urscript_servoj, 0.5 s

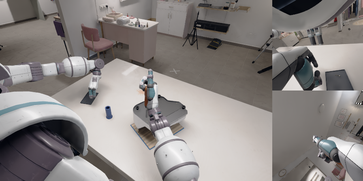R joints 28 52 -46 117 37 30 97, 528 -59 428, -9 94 32, 92 -4 38, 0, tips 84 117 98, 32 53 89, 7 55 86. L joints 59 45 -63 67 97 -107 -118, 573 390 75, -18 8 -98, 76 65 -9, 4, tips 24 -40 133, 27 -76 135, 9 -54 93. Torso joints 560. Base. Camera 16 -441 884, 63 46 -63, 58 -81 -1
servoj([0.4928, 0.9063, -0.8081, 2.0434, 0.6393, 0.5231, 1.6929]) # right
rq_move(255) # right
set_thumb([0.084, 0.117, 0.098]) # right
set_index([0.032, 0.053, 0.089]) # right
set_middle([0.007, 0.055, 0.086]) # right
servoj([1.0269, 0.7905, -1.0975, 1.1645, 1.6978, -1.8652, -2.0536]) # left
rq_move(246) # left
set_thumb([0.024, -0.040, 0.133]) # left
set_index([0.027, -0.076, 0.135]) # left
set_middle([0.009, -0.054, 0.093]) # left
set_torso([0.560])
set_base([0.000, 0.000, 0.0000])

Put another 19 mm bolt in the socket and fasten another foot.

servoj([0.4977, 0.9105, -0.8069, 2.0486, 0.6385, 0.5167, 1.6932]) # right
set_thumb([0.083, 0.118, 0.099]) # right
set_index([0.032, 0.054, 0.084]) # right
set_middle([0.007, 0.057, 0.081]) # right
servoj([1.0073, 0.8258, -1.1403, 1.0909, 1.6328, -1.8537, -2.4290]) # left
set_thumb([0.024, -0.041, 0.133]) # left
set_base([0.000, 0.000, -0.0001])
